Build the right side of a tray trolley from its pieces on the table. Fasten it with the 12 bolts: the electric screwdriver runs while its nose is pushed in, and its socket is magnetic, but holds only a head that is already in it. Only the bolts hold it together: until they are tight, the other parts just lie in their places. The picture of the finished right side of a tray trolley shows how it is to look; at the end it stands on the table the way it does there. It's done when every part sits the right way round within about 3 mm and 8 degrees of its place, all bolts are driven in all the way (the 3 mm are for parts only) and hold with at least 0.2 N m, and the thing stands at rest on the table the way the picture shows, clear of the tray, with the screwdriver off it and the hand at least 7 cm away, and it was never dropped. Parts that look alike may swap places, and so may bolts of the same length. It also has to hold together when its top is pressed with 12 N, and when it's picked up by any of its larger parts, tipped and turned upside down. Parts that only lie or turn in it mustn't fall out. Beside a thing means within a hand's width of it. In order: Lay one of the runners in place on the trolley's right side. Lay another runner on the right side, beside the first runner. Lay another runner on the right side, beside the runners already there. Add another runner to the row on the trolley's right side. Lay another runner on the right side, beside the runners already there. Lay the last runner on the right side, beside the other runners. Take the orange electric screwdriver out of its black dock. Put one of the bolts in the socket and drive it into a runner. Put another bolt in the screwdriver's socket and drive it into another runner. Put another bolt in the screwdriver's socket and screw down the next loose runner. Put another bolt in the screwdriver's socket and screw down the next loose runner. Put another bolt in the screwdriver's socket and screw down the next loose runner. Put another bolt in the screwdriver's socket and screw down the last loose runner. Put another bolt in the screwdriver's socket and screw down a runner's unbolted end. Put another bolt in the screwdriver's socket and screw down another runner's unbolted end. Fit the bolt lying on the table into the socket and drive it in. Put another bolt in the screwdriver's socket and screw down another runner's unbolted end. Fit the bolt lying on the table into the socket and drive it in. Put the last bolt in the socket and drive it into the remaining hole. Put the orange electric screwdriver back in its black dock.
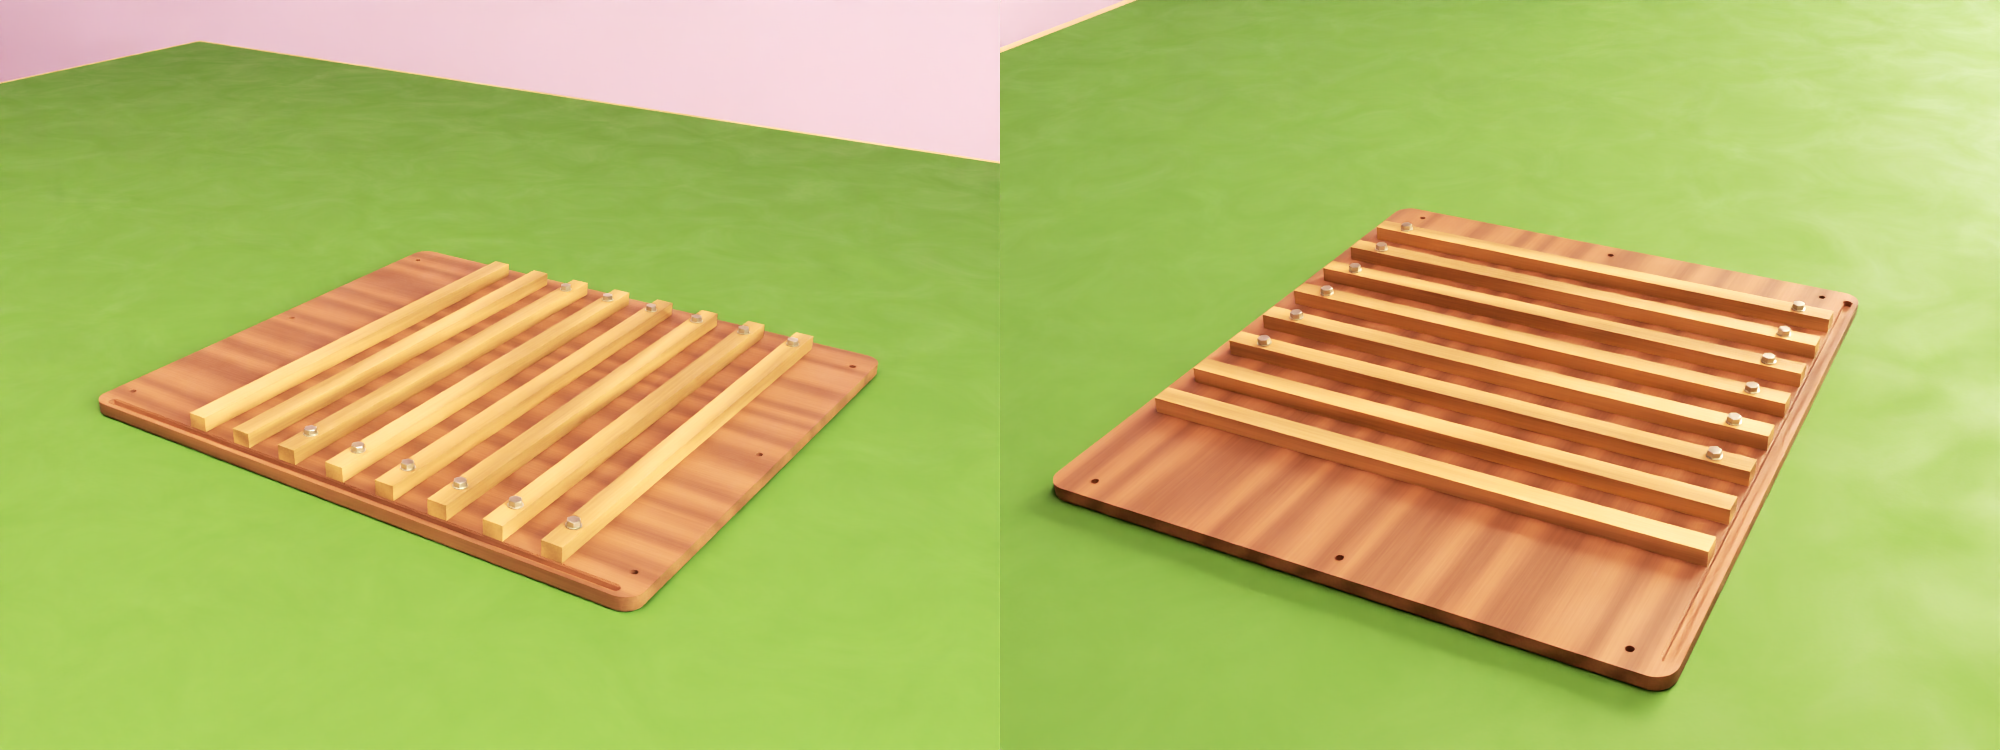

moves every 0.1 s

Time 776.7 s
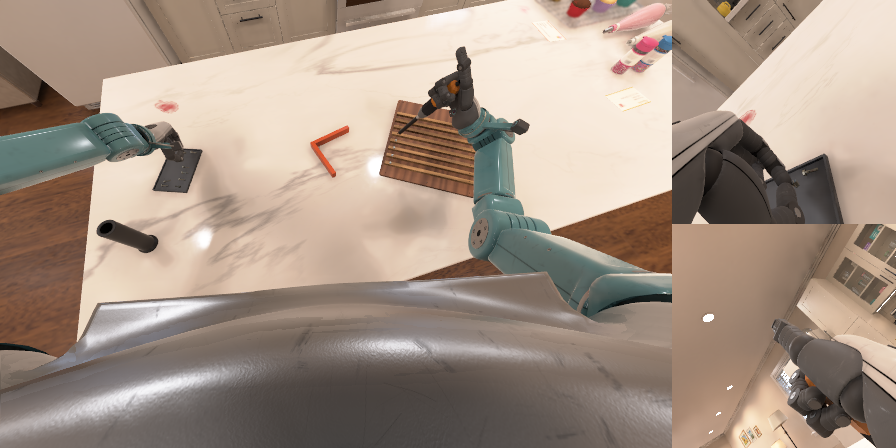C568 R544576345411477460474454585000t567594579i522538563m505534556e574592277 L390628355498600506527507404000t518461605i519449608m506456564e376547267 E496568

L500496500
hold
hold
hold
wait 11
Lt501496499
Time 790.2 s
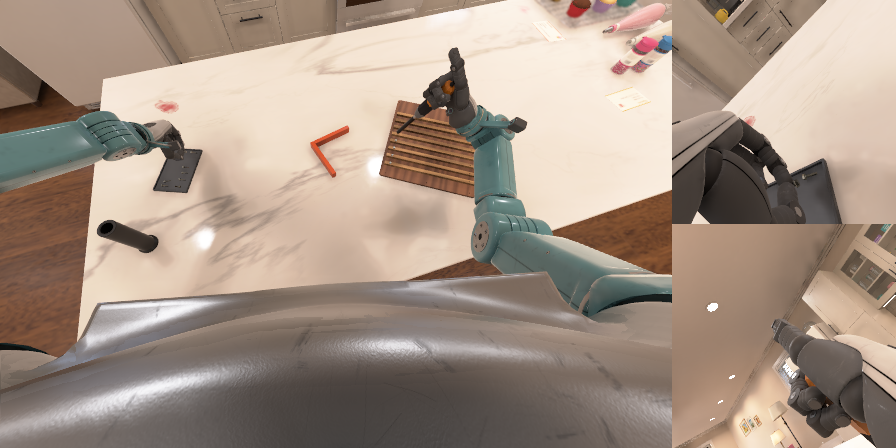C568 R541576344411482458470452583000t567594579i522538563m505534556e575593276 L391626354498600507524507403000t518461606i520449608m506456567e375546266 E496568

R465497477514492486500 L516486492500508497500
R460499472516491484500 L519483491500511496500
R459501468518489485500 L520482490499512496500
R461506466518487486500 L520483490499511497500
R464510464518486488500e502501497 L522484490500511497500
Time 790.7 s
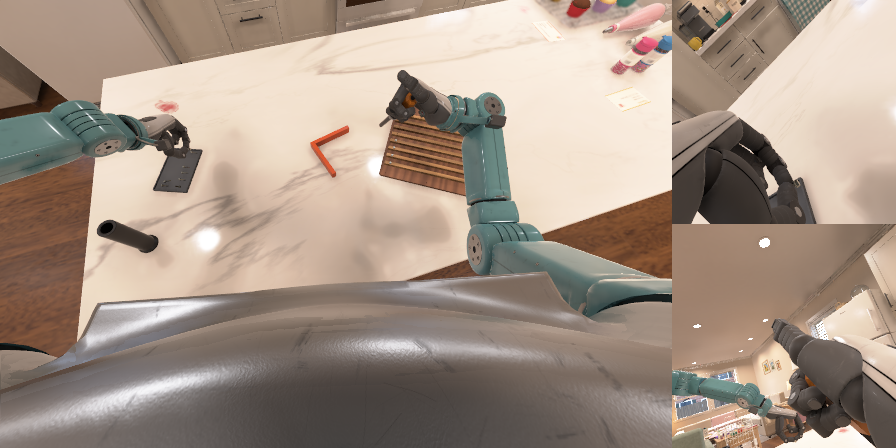C568 R520578327422522442441443558000t567594579i522538563m505534556e572595273 L402617349506600506505506400000t518461606i520449608m506456567e371541261 E496568

R467513462519486490500 L522485490499512496500
R471517460518485492500 L522486489499512496500e497489497
R473520459517485493500 L521488490499512496500
R476523460516485495500e500503492 L521490490499512497500
R479525460516484497500e505500493 L522491489499511497500
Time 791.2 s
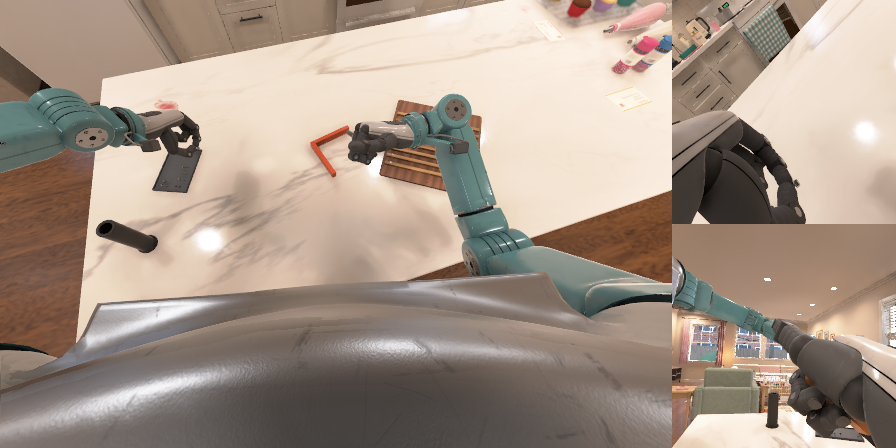C568 R505589305444552436422441520000t567594579i522538563m505534556e572597269 L414610343513599503483505402000t518461606i520449608m506456567e370536259 E496568

R483527459515484498500 L522493489498511496500
R485529459514485499500 L522496490498512496500
R486531459514485501500 L521498490498512497500
R488532458514484502500 L521499489498512497500
R490532457513483503500e500505489 L522501490498512497500
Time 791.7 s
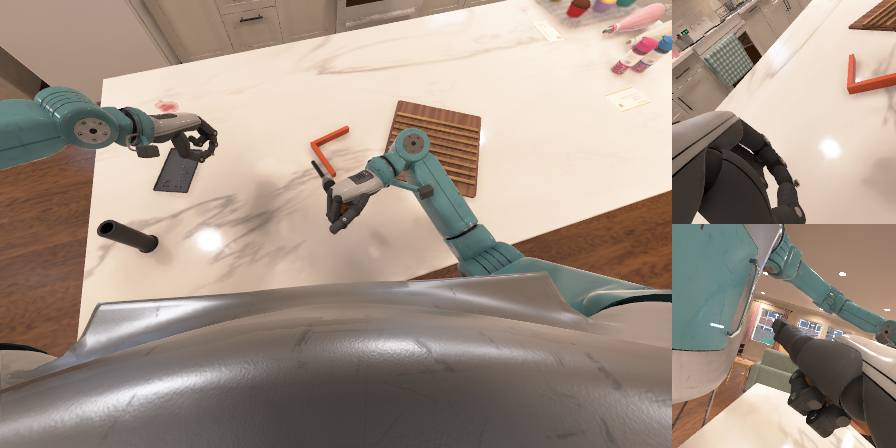C568 R497606283463569438422441481000t567594579i522538563m505534556e570601263 L426608337519598496462503407000t518461606i520449608m506456567e370535260 E496568

R491531458512484503500e505502492 L522504490498511497500
R493528462511486504500 L522507490498511497500
R495523467509488504500 L522508490498512497500
R497517476506491503500 L521509490497512497500
R499511485504494502500 L521511490497512497500
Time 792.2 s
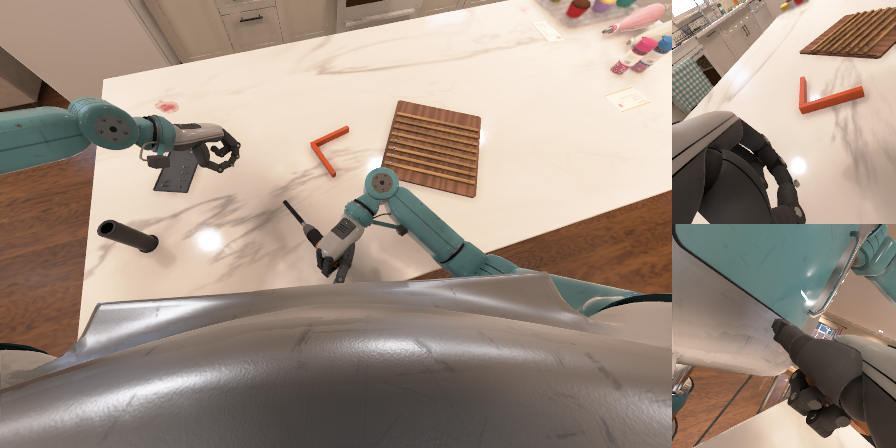C568 R494620265472577442433442454000t567594579i522538563m505534556e571603257 L437611332522597489445503416000t518461606i520449608m506456567e373538265 E496568

R500505493502497501500 L522512491498511498500
L522513490498511498500
L522514490497512498500
L522515490497512498500
L520514491498510498500
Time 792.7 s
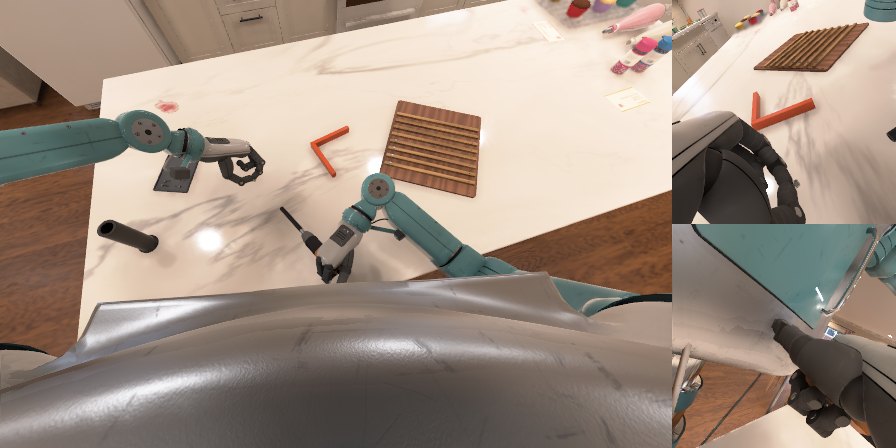C568 R494622263474578443436442450000t567594579i522538563m505534556e570603257 L449618326522595479428501430000t518461606i520449608m506456567e378544271 E496568

L516512493498508498500
L511508495498506499500
L507505497499504500500
L504503499
hold
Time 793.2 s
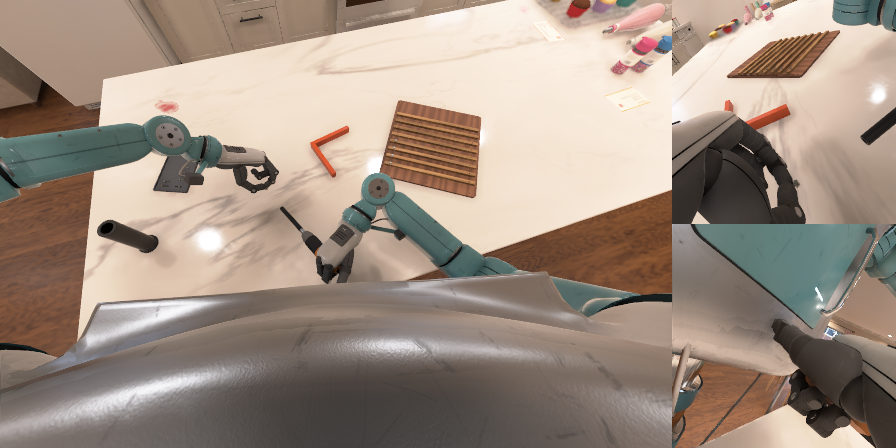C568 R494622263474578443436442450000t567594579i522538563m505534556e570603257 L455623323521594474420501440000t518461606i520449608m506456567e381548274 E496568

hold
hold
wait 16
R498501502502500500500
R495502505504501498500
R489505510507502496500
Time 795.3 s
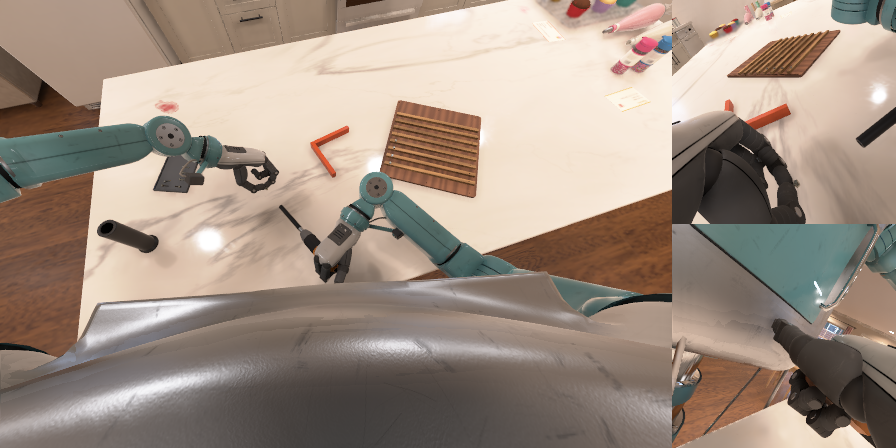C568 R492623264475580446434445449000t567594579i522538563m505534556e570603258 L455623323521594474420501440000t518461606i520449608m506456567e381548274 E496568

R484508514510503494500e496495518
R482510516511504493500
R482510518511504493500e491494518
R484507516508503495500
R488504513505502497500
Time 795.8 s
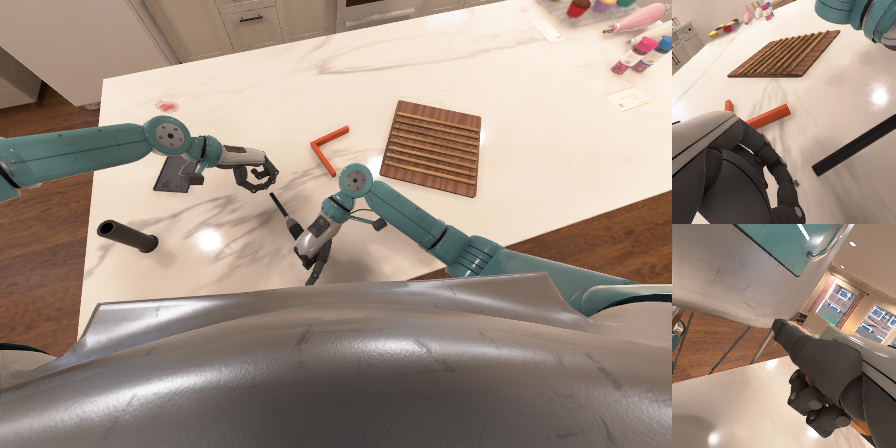C568 R484628273482590460426461446000t567594579i522538563m505534556e565600266 L455623323521594474420501440000t518461606i520449608m506456567e381548274 E496568

R492502510503501499500
R496501507
R498500503
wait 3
L500499500
L500500500
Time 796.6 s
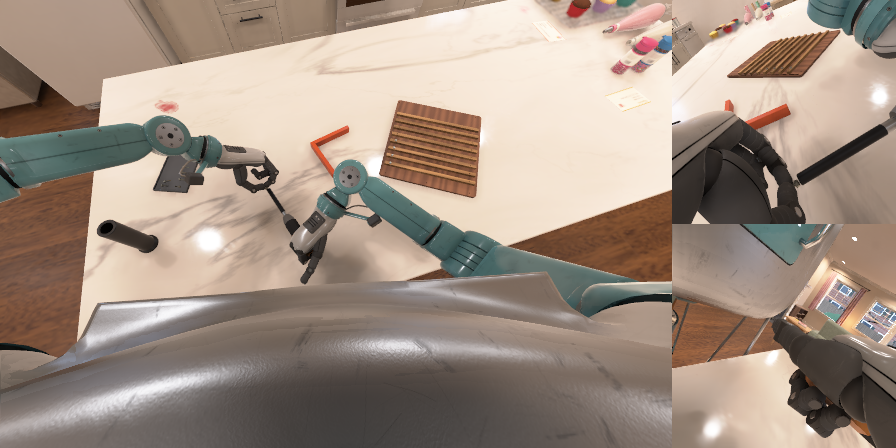C568 R482629276483591462425463446000t567594579i522538563m505534556e562599268 L455623323521594474420501440000t518461606i520449608m506456567e381548274 E496568

hold
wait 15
L501500500500499499500
L502501501
L502500500
Le501496502
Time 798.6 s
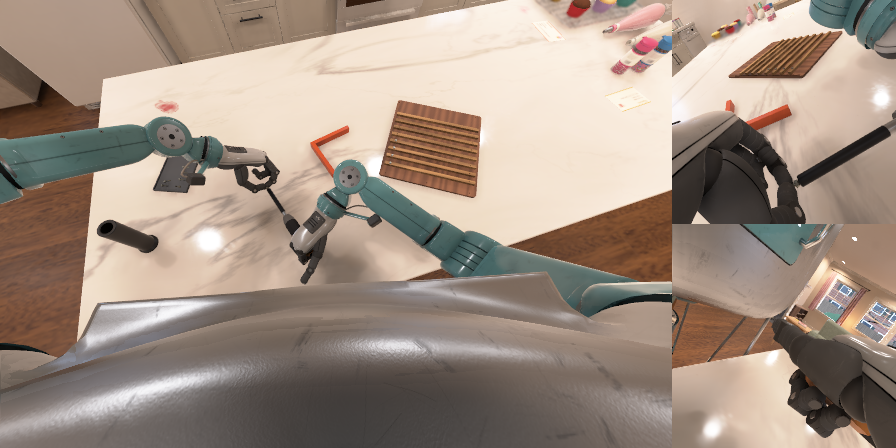C568 R482629276483591462425463446000t567594579i522538563m505534556e563599268 L456623323522594474421501439000t518461606i520449608m506456567e381549274 E496568

hold
L500499499
hold
L500499499
L499498499501500499500
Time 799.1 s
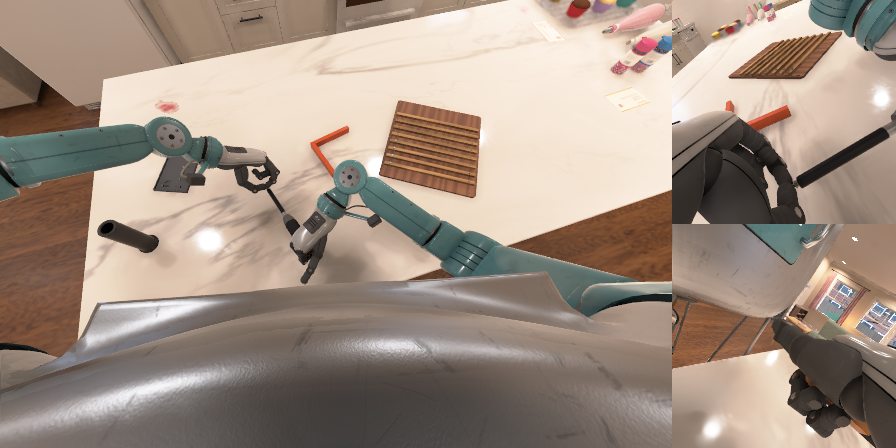C568 R482629276483591462425463445000t567594579i522538563m505534556e563599268 L456623323522594474421501439000t518461606i520449608m506456567e381548275 E496568

L499498499501499498500
L500500499501499498500
L502502500t501497499i501505496m500500499
L502502500499501501500t501496499
L502502500498501503500t501497499i500505496m500500498
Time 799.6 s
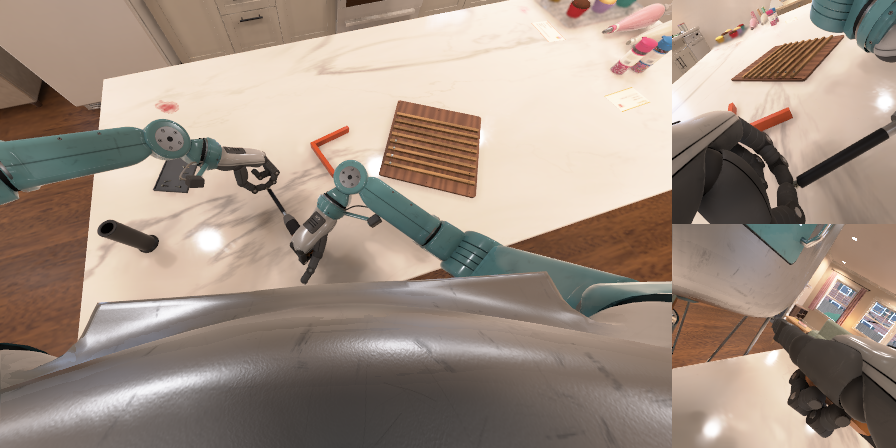C568 R482629276483591462425463446000t567594579i522538563m505534556e563599268 L456623323523594475421503439000t518461606i521449608m506456566e381548274 E496568

L502502500498500504500
L502502500498500504500t501496498i500506496
L500500500497501504500t501495498m500499499
L500500500499501502500m500499498
L499499499503499495500
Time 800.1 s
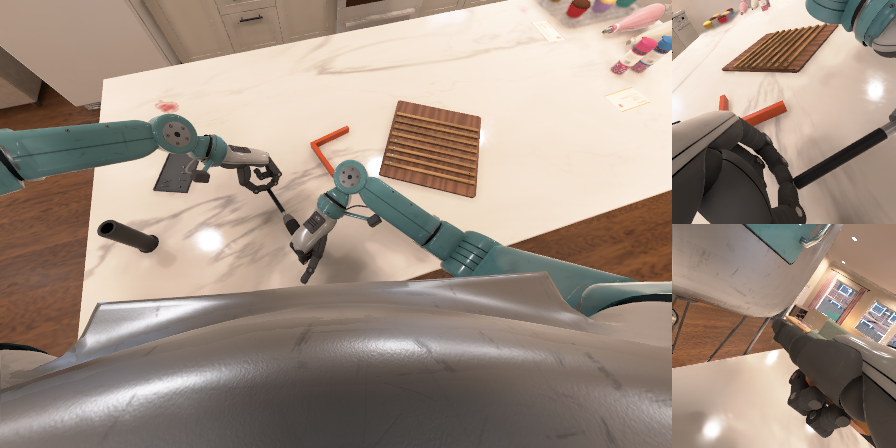C568 R482629276483591462425463446000t567594579i522538563m505534556e562599268 L456623323517594471421496439000t519461606i521449608m506455564e383547277 E496568

L498499499506498491500
L498499499505499493500
hold
L500500500500500500500
hold
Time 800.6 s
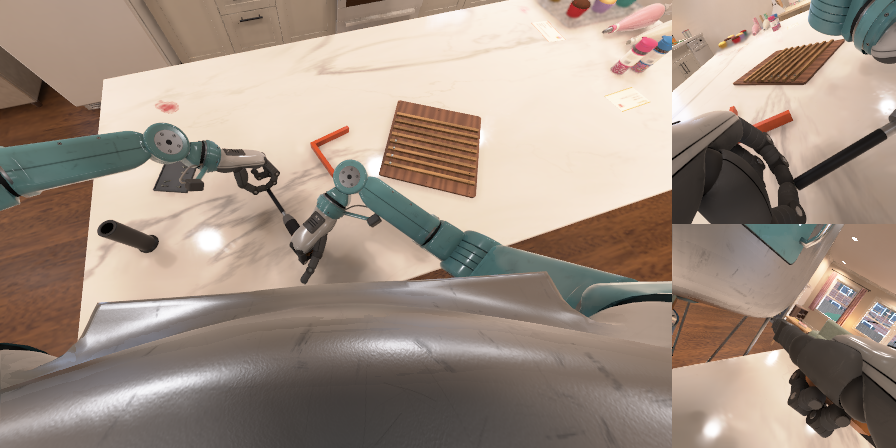C568 R482629276483591462425463445000t567594579i522538563m505534556e562599269 L456623322526594477422507438000t519461606i521449608m506455563e380550272 E496568

L500500500
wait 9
Lt500497499i500505497
Lt500499500i500501500
Lt500501500i500499500
Lt500502500i500498500
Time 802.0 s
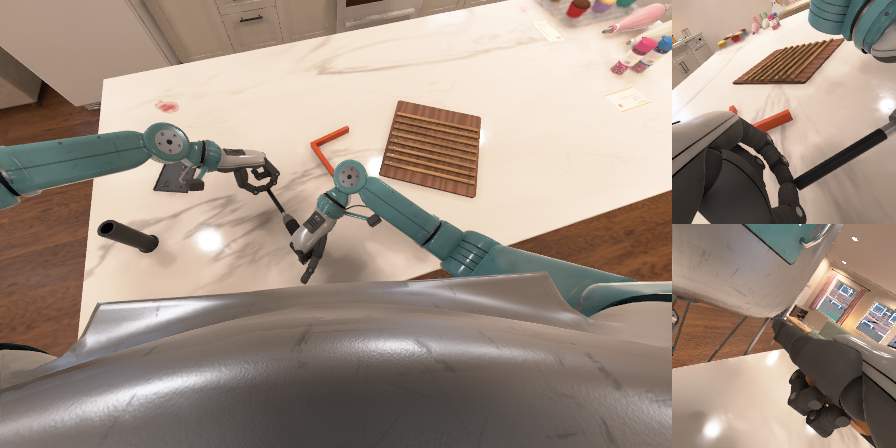C568 R482629276483591462425463445000t567594579i522538563m505534556e562599269 L456623323526594477422506438000t519461607i521449608m506455563e380549273 E496568

Lt500503500i500497500
Lt500503500i500497500
Lt500504500i499493500m500501505
Lt499502500m500502507
Li498495500m500502508
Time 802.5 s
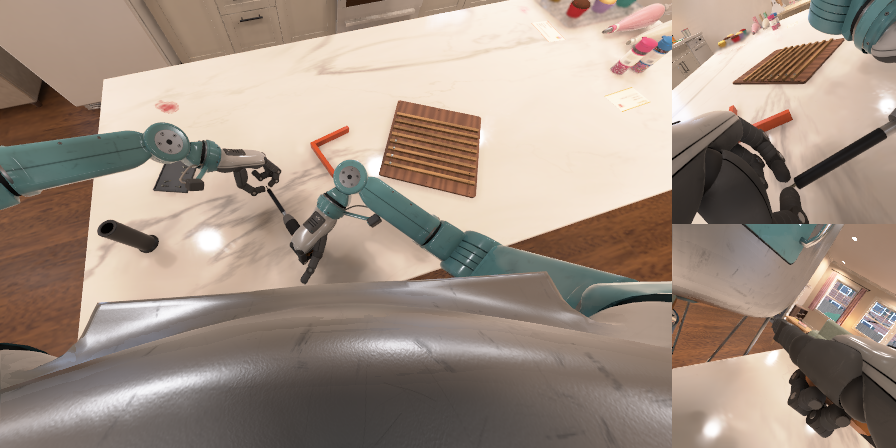C568 R482629276483591462425463446000t567594579i522538563m505534556e562599268 L456623322526594477422506438002t518466607i520441608m506457568e380549273 E496568

Lm500500506
Lm500499504
Li499500500m500499503
hold
hold
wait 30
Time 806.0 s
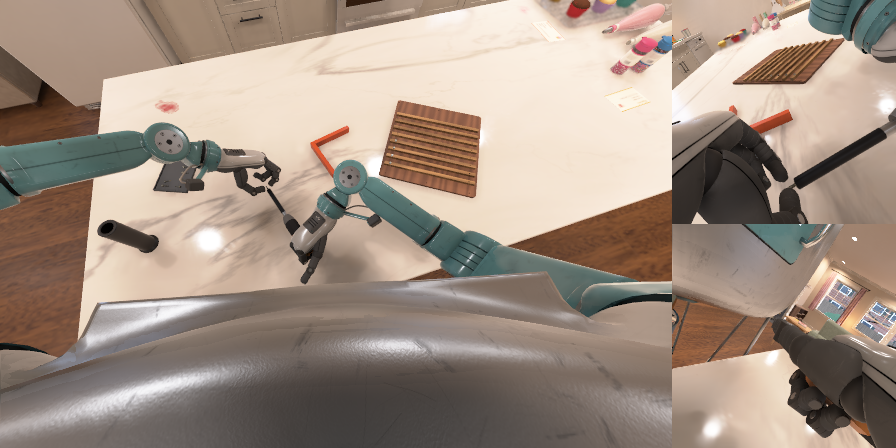C568 R482629276483591462425463446000t567594579i522538563m505534556e562599268 L456623322526594477422506438003t518466607i518440608m506456574e380549273 E496568

hold
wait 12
R501499499
R503499497
R506499493
R508498489
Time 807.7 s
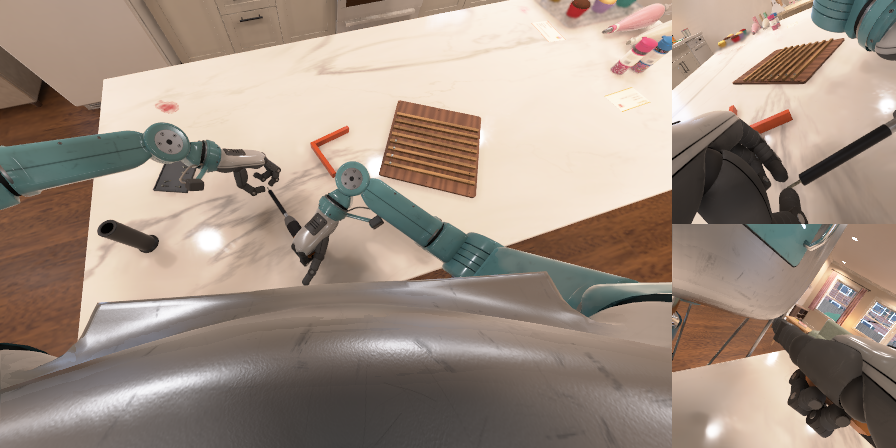C568 R483629274483591462425463446000t567594579i522538563m505534556e564600267 L456623322526594477422506438003t518466607i518440608m506456574e380549273 E496568

R510495489498502501500 L498500501500499500500
R512490491495504502500 L496500503500498500500
R512483498490508503500 L488500507501495501500
R512477505486513504500 L479501511502491503500
R513471515482516505500 L468501517503486504500
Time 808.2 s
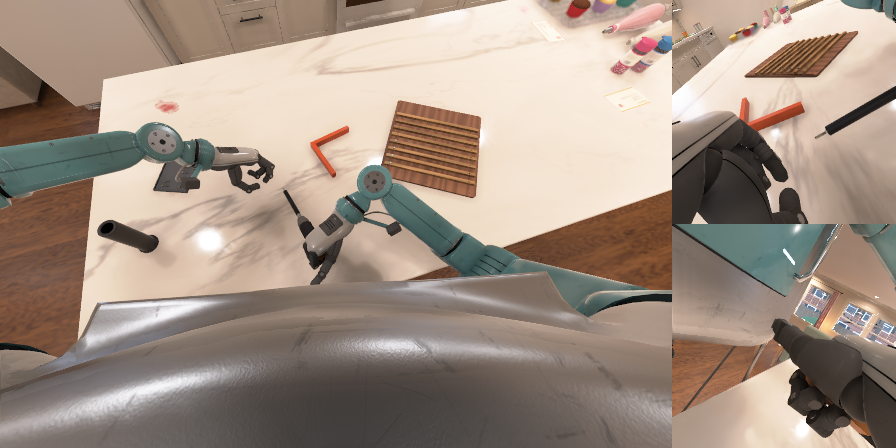C568 R489622271474584452421453461000t567594579i522538563m505534556e572601261 L451623326526595480427506432003t518466607i518440608m506456574e379548271 E496568

R513467522479518506500 L461501521503482505500e491486492
R512466529478519506500 L455502524503480506500
R513465533478519506500 L452502526503480507500
R514466537479519506500 L452502527503480508500
R514468539480518506500 L452501528502479508500
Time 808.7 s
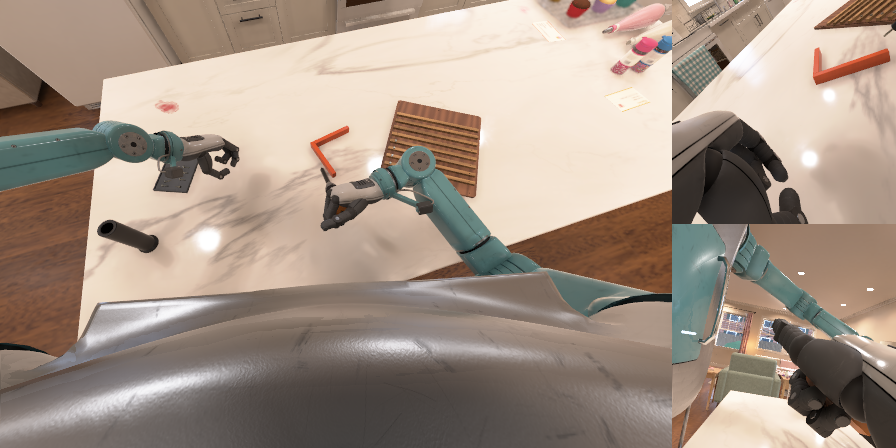C568 R495602287446556438422438512000t567594579i522538563m505534556e578601258 L427624339520598494454503411003t518466607i518440608m506456574e375542267 E496568

R515471542480517506500 L453501527502479508500
R515473544481517506500 L453501527501479508500e503495506
R516475545483516505500 L453501528500479508500
R517477545483515504500 L454502528500479507500
R517480545484515504500 L459503525500481507500
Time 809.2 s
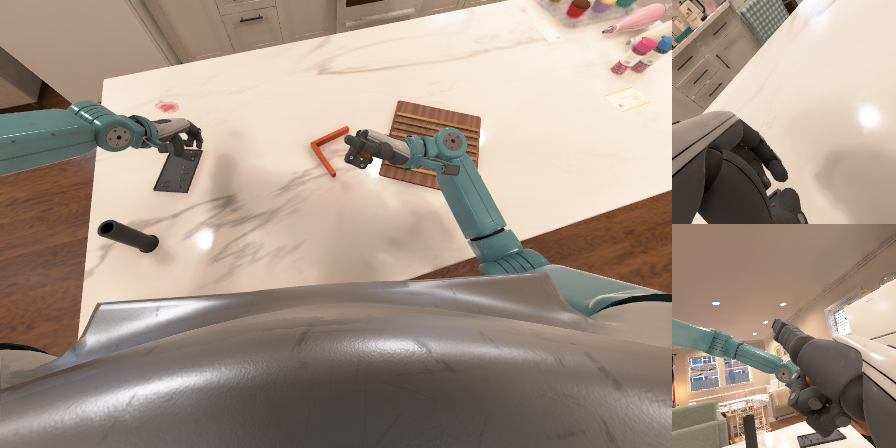C568 R503587311423527443439444555000t567594579i522537563m505534556e579600261 L402625355508600500492501400003t518466607i518440608m506456574e377541271 E496568

R518482546485515504500 L465502521500484506500
R519484546485514504500 L475501516500488505500
R520487546486513504500 L484501510499493504500
R521489546486513504500 L492501505499496502500
R522490547486513504500
